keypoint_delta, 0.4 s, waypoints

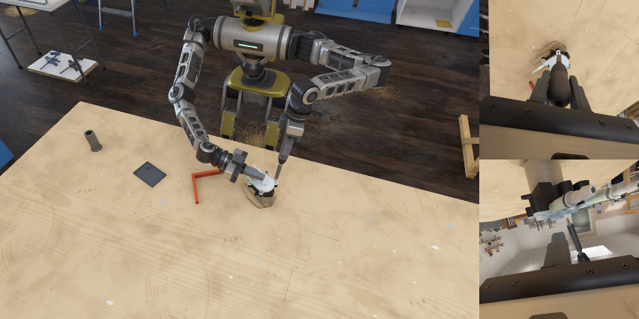R 69 870 659, 91 26 -32, 33 0 94, 0. L 146 748 682, -16 98 -13, -15 -15 -98, 32. Base. Camera 1002, 0 76 65, 100 1 0

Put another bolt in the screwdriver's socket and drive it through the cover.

R504507498500500500500500500 L500502499501502510498499491
